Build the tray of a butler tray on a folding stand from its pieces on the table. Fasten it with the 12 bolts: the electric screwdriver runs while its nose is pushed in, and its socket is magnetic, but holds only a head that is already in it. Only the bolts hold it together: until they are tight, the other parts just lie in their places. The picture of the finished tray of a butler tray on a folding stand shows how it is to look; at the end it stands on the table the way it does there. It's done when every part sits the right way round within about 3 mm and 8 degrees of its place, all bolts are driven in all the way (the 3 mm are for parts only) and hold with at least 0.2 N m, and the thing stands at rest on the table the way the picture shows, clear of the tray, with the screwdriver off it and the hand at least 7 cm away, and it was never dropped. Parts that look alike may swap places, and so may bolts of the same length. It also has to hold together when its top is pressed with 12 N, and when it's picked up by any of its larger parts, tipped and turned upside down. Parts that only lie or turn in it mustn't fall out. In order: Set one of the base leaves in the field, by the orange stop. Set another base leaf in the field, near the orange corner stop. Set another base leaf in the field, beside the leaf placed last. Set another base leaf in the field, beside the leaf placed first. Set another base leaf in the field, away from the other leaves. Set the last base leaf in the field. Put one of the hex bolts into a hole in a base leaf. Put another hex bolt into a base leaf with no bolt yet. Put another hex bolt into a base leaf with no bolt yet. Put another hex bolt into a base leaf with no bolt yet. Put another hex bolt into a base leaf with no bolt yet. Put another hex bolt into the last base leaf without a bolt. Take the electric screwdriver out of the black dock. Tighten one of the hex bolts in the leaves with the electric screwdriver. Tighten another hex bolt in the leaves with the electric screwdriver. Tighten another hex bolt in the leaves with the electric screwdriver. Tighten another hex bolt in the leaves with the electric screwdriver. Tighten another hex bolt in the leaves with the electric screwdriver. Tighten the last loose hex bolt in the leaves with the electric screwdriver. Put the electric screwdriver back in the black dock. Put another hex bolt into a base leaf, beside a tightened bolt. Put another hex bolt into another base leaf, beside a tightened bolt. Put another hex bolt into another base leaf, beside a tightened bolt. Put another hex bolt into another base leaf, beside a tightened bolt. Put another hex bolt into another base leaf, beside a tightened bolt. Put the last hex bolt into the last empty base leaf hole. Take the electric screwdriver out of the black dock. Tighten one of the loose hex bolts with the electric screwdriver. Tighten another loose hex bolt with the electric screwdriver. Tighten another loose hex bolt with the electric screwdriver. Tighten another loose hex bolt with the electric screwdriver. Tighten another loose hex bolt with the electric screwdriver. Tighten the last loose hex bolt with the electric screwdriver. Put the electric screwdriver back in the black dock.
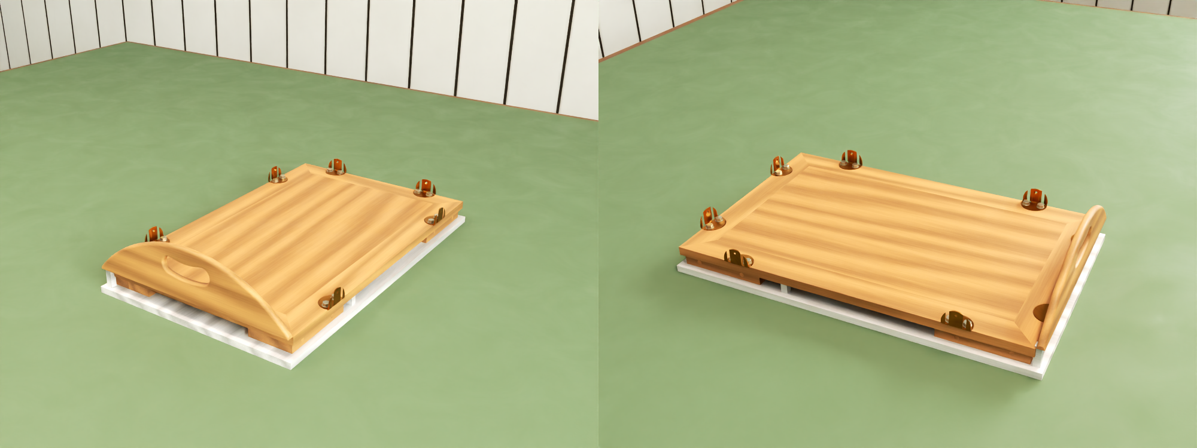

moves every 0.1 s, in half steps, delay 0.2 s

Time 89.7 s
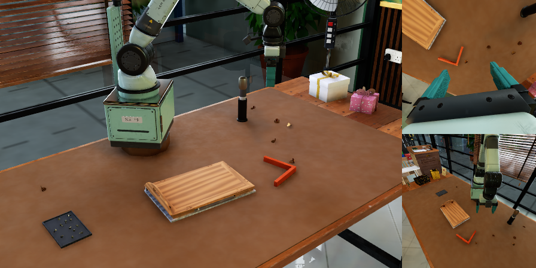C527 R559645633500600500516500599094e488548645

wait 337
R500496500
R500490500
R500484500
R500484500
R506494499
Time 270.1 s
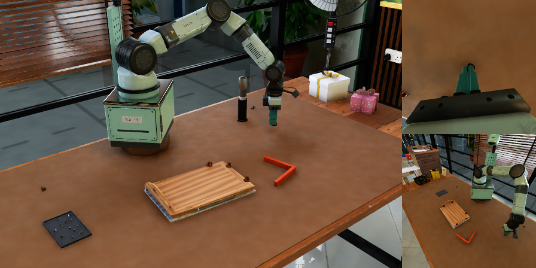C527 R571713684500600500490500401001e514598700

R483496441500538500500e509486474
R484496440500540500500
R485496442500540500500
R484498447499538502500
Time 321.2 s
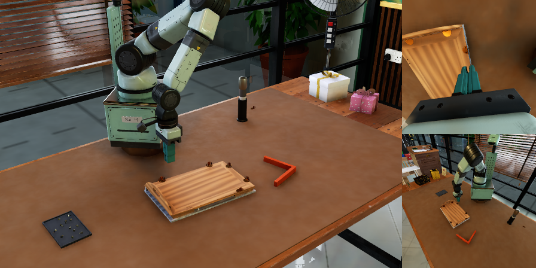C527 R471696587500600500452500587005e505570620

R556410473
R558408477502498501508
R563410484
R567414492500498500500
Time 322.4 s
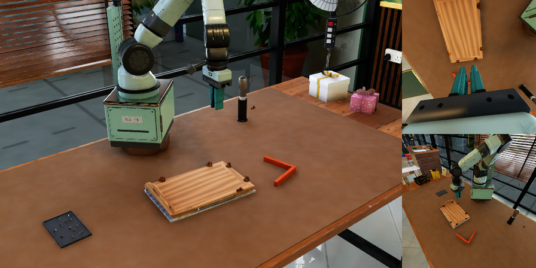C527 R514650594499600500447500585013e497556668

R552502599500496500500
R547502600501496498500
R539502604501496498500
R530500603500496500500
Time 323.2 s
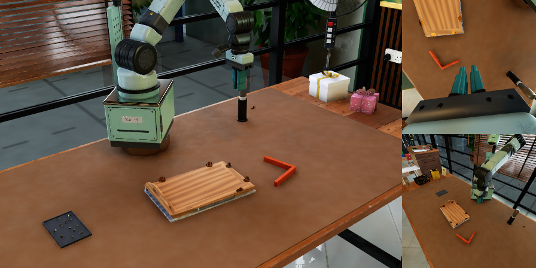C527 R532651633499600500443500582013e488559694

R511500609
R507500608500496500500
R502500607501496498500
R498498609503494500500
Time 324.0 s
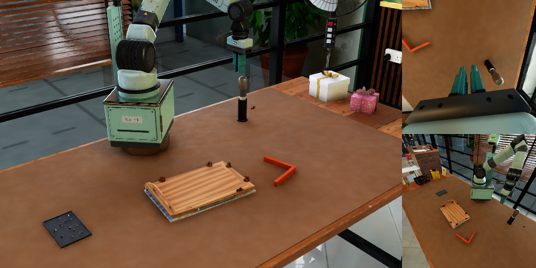C527 R535651682500600500437500578013e465566717

R527508603502496501500
R536510604
R544512600500498500500
R547514600501496498500
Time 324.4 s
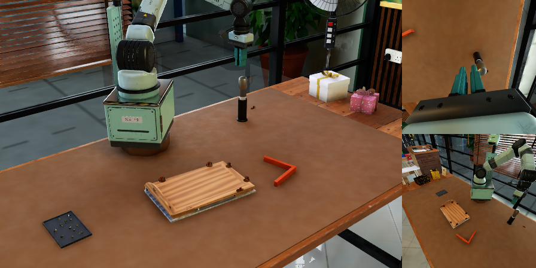C527 R540652705499600500435500576013e464573724

R550514595
R555514596
R556520594500498500500
R557530592
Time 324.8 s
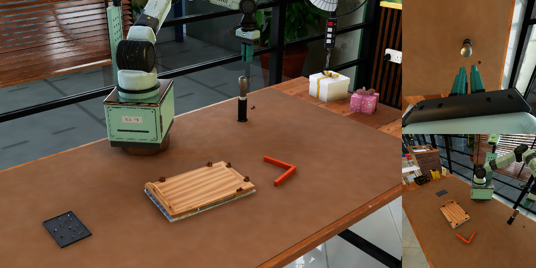C527 R548655723500600500434500575013e469580727

R552542586503498500500
R547556578503498500500
R534576556
R523596533501498498500
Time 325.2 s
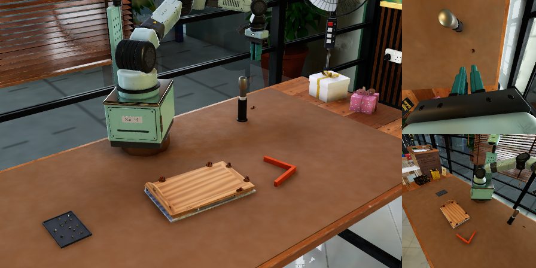C527 R560661742499600499433500574013e480593728

R511606513
R503606500
R499610494
R497612493
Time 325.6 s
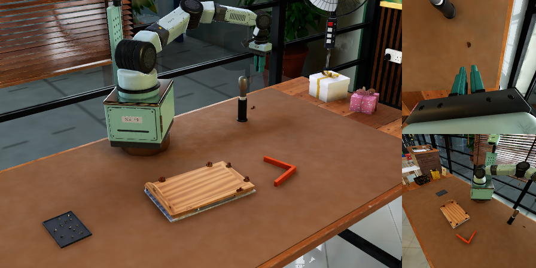C527 R564679751499600500432500573013e488606729

R497604493
R498588496
R498564496
R500546497
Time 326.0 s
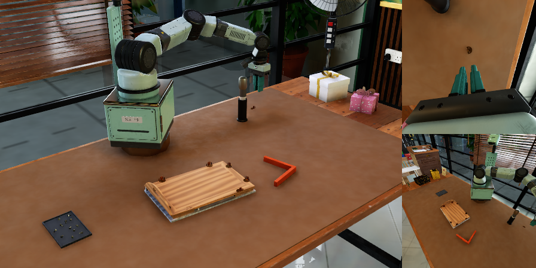C527 R564702750499600500432500573013e489618730

R500524500
R500516500
hold
hold
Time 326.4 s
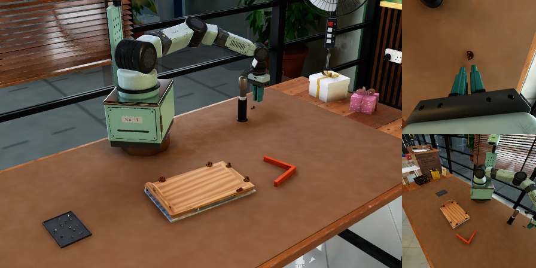C527 R564712749500600500432500573013e490624729

R500500500
hold
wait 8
R497502498
R492504494
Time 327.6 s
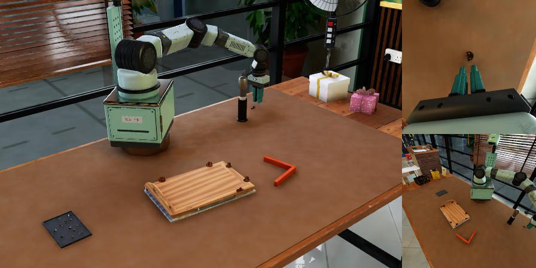C527 R564713749500600500432500573013e490625729

R487508491
R483514486
R483518486
R487518491
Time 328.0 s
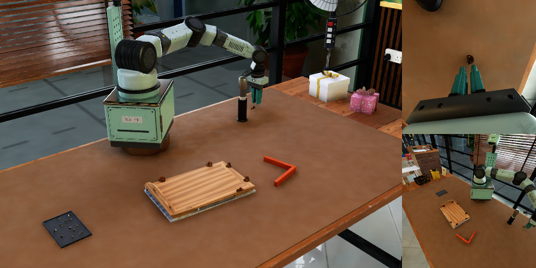C527 R562715748500600500432500573013e489624730

R495514497
R498512499
R500508500
R500506500
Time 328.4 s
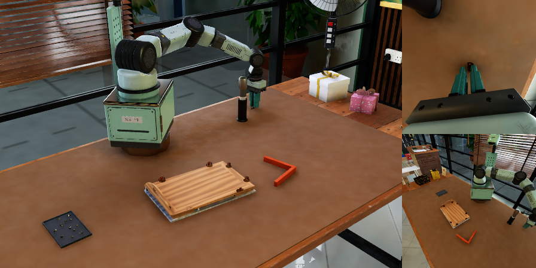C527 R559718746500600500432500573013e487625731

R500504500
hold
hold
hold
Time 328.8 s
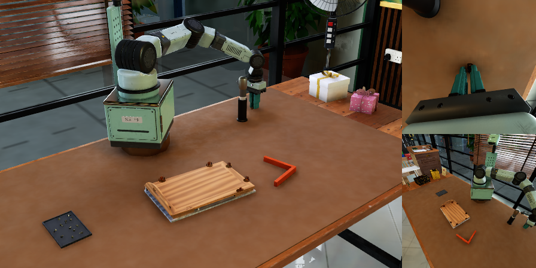C527 R559719746500600500432500573013e487626731

R500502500500500500487
hold
hold
hold
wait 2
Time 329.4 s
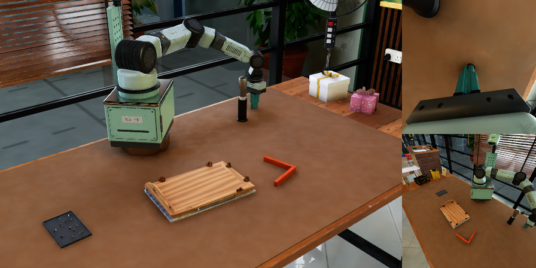C527 R559720746500600500432500573001e487626731

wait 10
R500496500
R500492500
R500486500
R501482498
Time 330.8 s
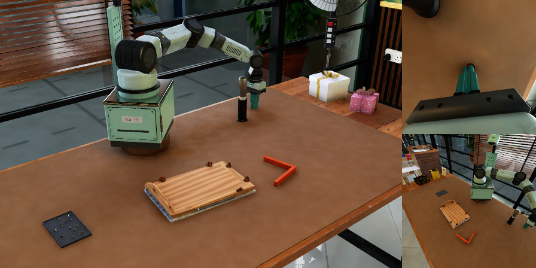C527 R559719746500600500432500573000e487626731

R503470500
R503456500
R500434500
R499416502
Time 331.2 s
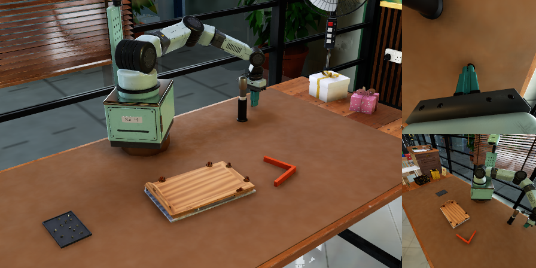C527 R560715746500600500432500573000e487623732

R500398500
R502392497
R502388497e486444495
R500396497
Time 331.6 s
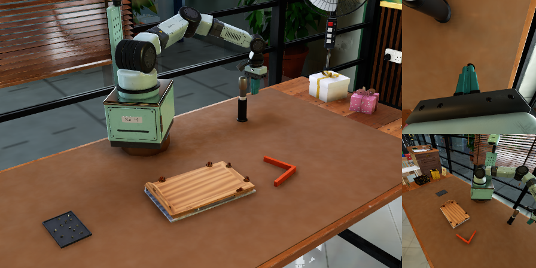C527 R560699746500600500432500573000e484613732

R495400487
R488400469
R481412447499502502500
R478428430
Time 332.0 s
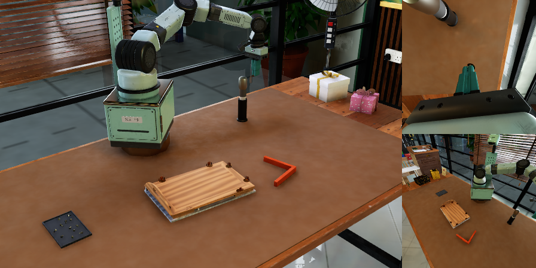C527 R560676745500600500432500573000e481600731

R473444417500502500500
R468454411500502500500
R466462402
R466470400499504502500
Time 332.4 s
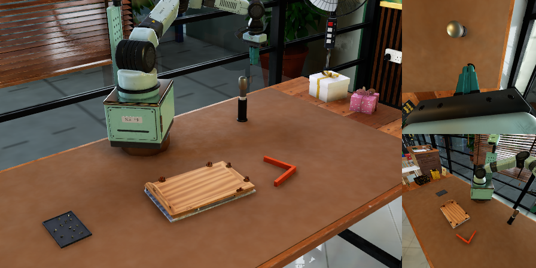C527 R555660731500600501433500574000e475587728

R468476401
R471478396
R474482395500504500500
R478486393
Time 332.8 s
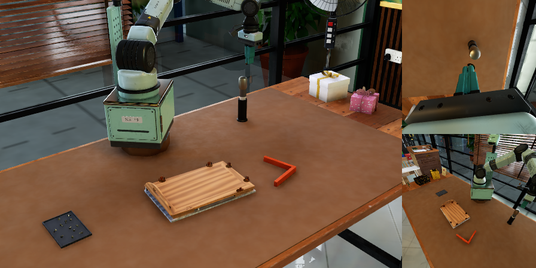C527 R548653711500600501434499575000e470576724

R479492394497504500500
R481496396497504500500
R479500394
R480500390500504500500
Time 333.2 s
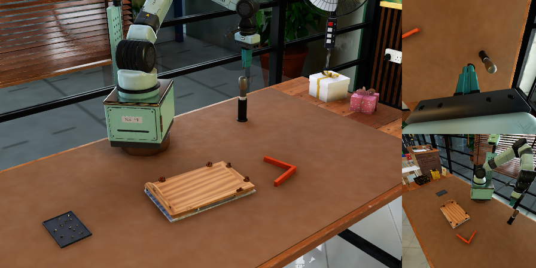C527 R543651688500600501436499577000e471568717

R481500393499504502500
R480500397499504502500
R479500394498504499500
R477500391498506499500
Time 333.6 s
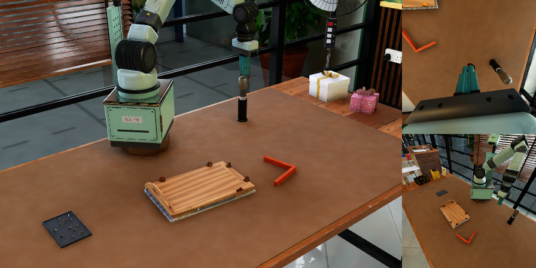C527 R539650664499600501438499579000e478563707

R478500393
R479500394500504500500
R477502391500504500500
R473502393499504502500
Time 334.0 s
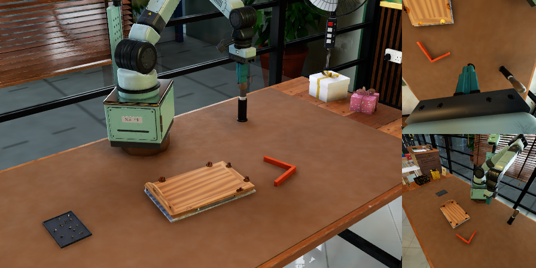C527 R535651644500600500441500581000e484560699

R471502396499504502500
R467500395498506499500
R463500400
R458500401500504500500
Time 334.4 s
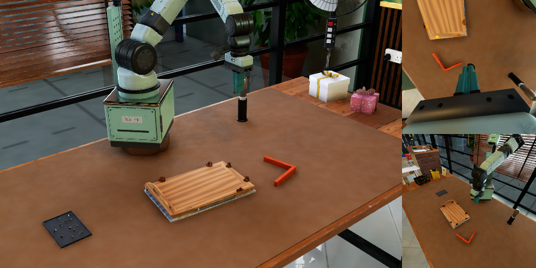C527 R529651621499600501443499582000e493558686

R455500401499504502500
R452498409499504502500
R449504410
R447514406500504500500
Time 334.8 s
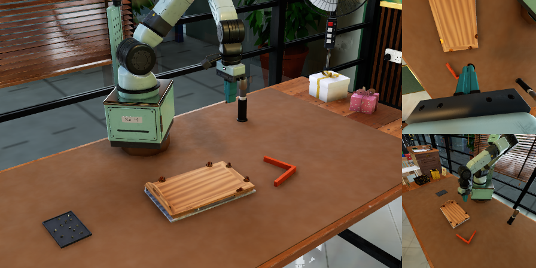C527 R521651600500600501446499584000e498557671

R450528408
R456542414498504499500
R459558419
R465574426
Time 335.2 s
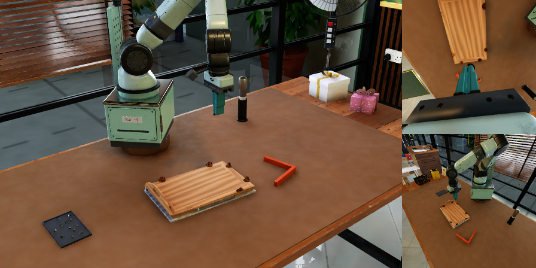C527 R509655579500600501448499585000e504560649

R473584434500502500500
R479588440500504500500
R482592443
R481592447
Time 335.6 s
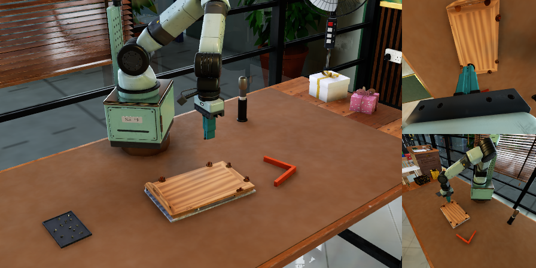C527 R503668566500600501449499586000e508568635

R481594447
R481590447497502500500
R482586453
R481576462
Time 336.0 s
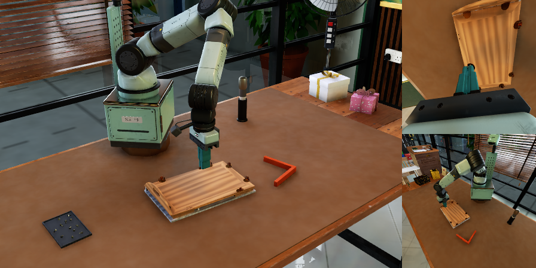C527 R499688554500600501450499587000e512581618

R483558473
R486540482
R491526491
R493516495
